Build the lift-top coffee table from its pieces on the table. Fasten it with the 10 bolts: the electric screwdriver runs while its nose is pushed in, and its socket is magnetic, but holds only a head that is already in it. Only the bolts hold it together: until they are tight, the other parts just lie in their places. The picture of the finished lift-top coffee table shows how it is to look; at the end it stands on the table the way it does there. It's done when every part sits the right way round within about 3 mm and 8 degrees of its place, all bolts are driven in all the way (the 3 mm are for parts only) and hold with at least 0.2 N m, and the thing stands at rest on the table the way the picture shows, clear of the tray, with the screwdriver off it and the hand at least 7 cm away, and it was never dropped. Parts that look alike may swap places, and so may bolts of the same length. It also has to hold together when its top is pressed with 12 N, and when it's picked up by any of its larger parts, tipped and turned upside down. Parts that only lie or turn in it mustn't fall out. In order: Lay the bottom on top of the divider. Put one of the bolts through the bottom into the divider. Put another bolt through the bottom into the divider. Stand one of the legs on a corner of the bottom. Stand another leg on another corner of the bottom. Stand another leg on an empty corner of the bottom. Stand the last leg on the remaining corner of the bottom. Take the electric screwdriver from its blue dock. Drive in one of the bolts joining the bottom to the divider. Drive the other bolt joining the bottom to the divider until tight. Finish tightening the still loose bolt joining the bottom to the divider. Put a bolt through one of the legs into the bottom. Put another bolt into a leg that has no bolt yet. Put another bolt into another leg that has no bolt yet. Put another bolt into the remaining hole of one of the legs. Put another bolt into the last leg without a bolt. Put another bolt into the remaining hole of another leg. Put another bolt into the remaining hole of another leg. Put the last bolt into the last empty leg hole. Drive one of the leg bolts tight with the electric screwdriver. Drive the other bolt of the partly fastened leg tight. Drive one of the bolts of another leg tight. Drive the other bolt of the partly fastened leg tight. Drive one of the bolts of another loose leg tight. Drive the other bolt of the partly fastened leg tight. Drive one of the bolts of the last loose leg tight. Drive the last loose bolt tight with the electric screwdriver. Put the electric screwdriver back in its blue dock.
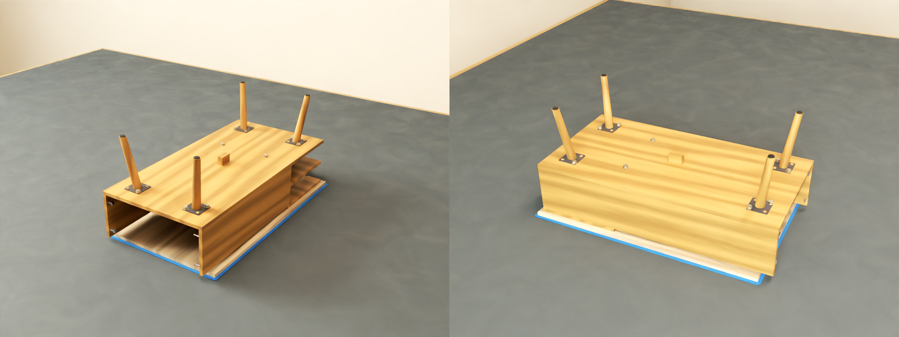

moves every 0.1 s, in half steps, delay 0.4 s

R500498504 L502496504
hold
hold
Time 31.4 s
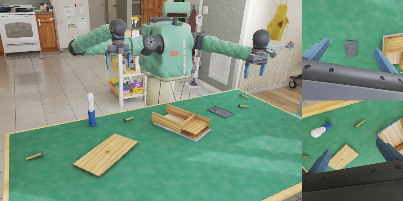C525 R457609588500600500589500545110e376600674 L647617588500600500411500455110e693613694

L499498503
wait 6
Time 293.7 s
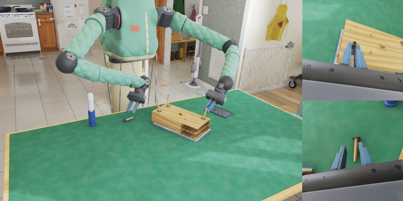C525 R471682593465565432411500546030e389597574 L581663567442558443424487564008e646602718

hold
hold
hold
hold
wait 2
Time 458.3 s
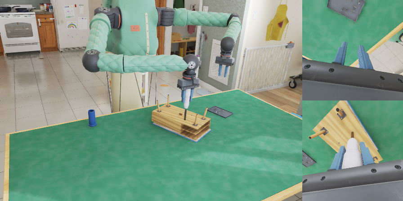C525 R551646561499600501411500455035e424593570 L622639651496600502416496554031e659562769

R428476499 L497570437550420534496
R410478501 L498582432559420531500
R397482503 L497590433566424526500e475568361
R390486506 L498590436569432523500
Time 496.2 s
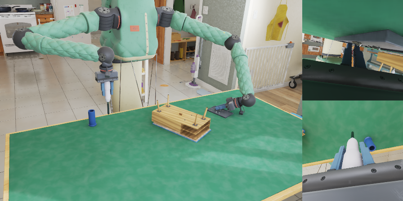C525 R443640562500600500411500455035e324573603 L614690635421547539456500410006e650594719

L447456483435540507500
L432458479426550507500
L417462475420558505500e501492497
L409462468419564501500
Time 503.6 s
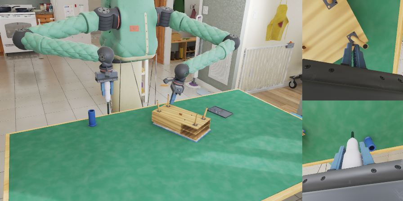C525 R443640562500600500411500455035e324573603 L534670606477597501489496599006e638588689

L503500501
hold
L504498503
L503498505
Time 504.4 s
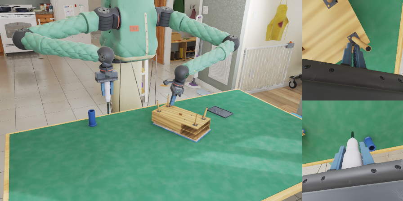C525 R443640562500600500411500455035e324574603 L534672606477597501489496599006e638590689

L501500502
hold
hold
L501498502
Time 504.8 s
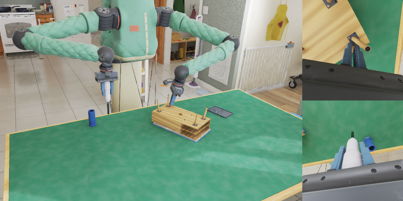C525 R443640562500600500411500455035e324574603 L534672606477597501489497599006e638590689

hold
hold
hold
hold
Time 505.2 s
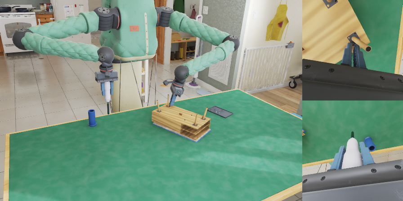C525 R443640562500600500411500455035e324574603 L534673606477597501489496599006e638590689

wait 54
L500500504
L500502504
L499504503
L499506503
L499506503
hold
L499502503500500500515
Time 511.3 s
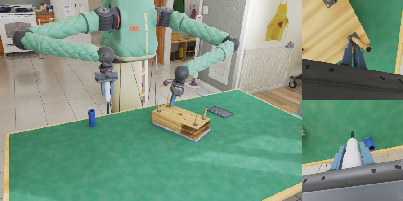C525 R443640562500600500411500455035e324573603 L534673606477597501489497599006e638590689

L499502503500500500511
hold
hold
hold
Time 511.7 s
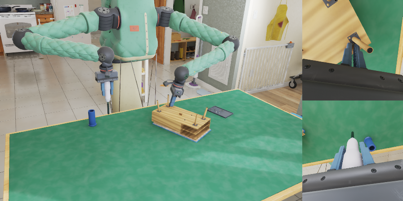C525 R443640562500600500411500455035e324573603 L534674605477597501489497599006e638591689

hold
L502498504
L504494503
L508488503
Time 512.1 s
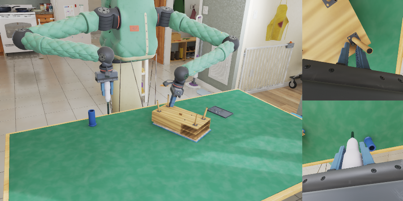C525 R443640562500600500411500455035e324574603 L534674606477597501489497599017e638591689

L513478505497502499500
L525472510492508497500
L538472515484516494500
L557478517473528491503e532472549
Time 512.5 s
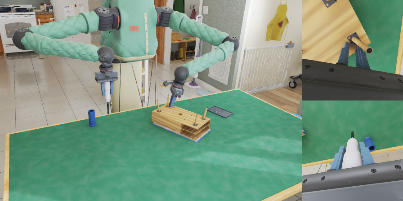C525 R443640562500600500411500455035e324574603 L534674606477597501489497599017e638591689

L577486523461542483500
L589494528452550479500
L598504537449556471495
L602510542448556465494
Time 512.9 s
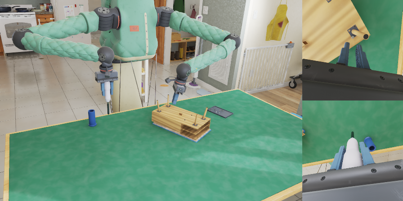C525 R443640562500600500411500455035e324573603 L539670607479598496495503600017e641587694

L599516544451554462500e534490617
L598522542453550458500
L592522535456546455500
L595526536456544450500
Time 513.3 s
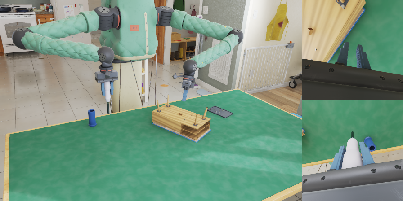C525 R443640562500600500411500455035e324573603 L558669613489595470532532589020e651582714

L596530538457542447500
L594534539459538447503
L584538535463532447500
L568538530468526451500
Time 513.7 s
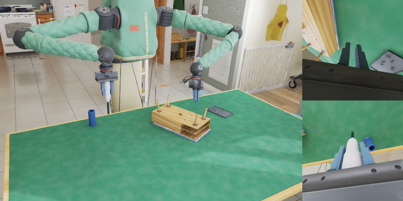C525 R443639562500600500411500455035e324573603 L578673621499581442572541556014e657581740

L551536522475518461495
L533530518483512473500e495522513
L518518509491506486500
L508506503496502495500
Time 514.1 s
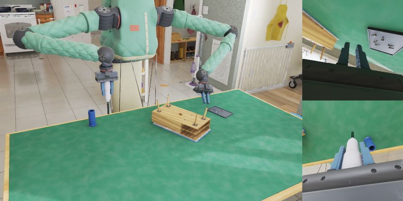C525 R443639562500600500411500455035e324573603 L597680629507560420595519523017e657585762

hold
hold
L499498503
hold
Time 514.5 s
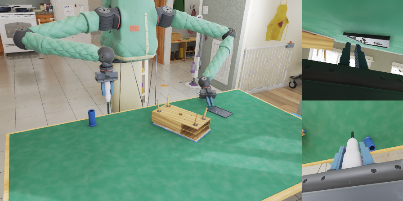C525 R443640562499600500411500455035e324574602 L605687632510547412599500512012e656589768

L501498502
hold
hold
hold
hold
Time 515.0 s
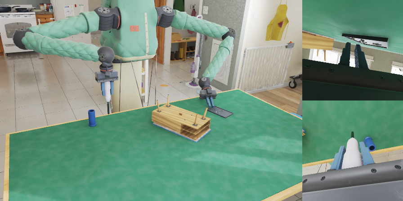C525 R443640562500600500411500455035e324574602 L605688633510547412599500512012e656589768

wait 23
L498498501500502500500
L499498498500508500500
L498500496500514500500
L499504494500522500500
L499508494500526500500
L499510494500526500500
L500510496500520500500
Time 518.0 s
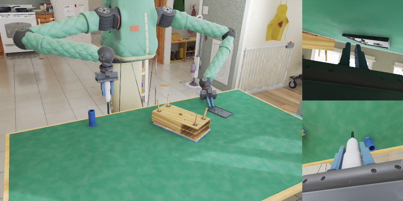C525 R443640562500600500411500455035e324574602 L605688632507547412600500508012e656589768

L497508499500510500500
L498504501
L499502503
hold
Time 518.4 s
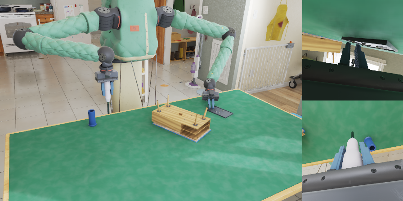C525 R443640562500600500411500455035e324574603 L605690630490547412599500489012e655589770

hold
hold
L498500501500500500488
hold
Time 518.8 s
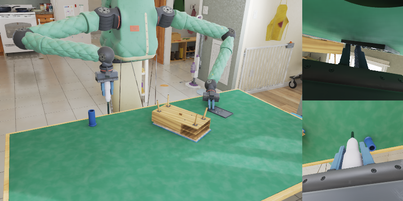C525 R443640562500600500411500455035e324574602 L605691630489547412599500488012e655590770

hold
L501500502
hold
hold
hold
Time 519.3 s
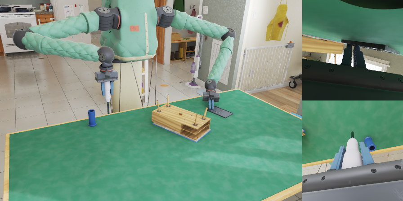C525 R443640562500600500411500455035e324574602 L605691630489547412599500488006e655590770

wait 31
L499496503
L499490503
L496480500503500501500
L491468495507500501500
L482462491513500500500
L468464484521500501500e513450440
L461466479525498501500e513450425
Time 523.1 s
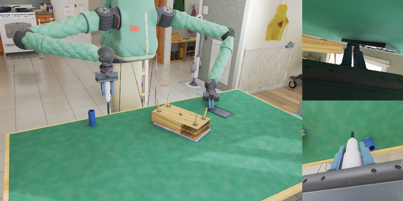C525 R444640562499600500411500455035e324574602 L605690630489547412599500488006e655590770

L451468472529498501500e510450409
L444472467532498502500e505454395
L437470461534498501500e499456383
L424472457540496501500e491450356
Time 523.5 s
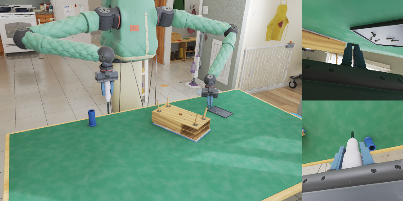C525 R443639562499600500411500455035e324574603 L600683627489556418599502488006e658582764

L410470452543496502500
L403470447545496501500
L403472447545496501500
L398474445545494501500
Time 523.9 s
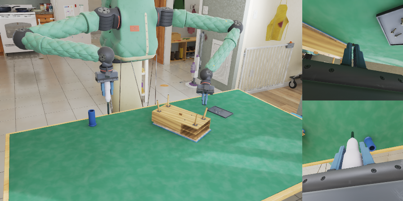C525 R443640562499600500411500455035e324574603 L588678620490574433599506491006e659572745

L399480447542494500500
L397484447542494500500
L398484449542494500500
L397486452541494498500
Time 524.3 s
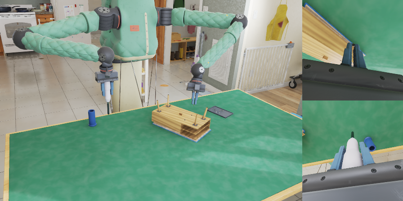C525 R443640562500600500411500455035e324573603 L566672606491592463600509498006e649553701

L401486455539494499500
L403488456538496500500
L411492458533496500500e403532405
Re508504494 L421498465526496499500
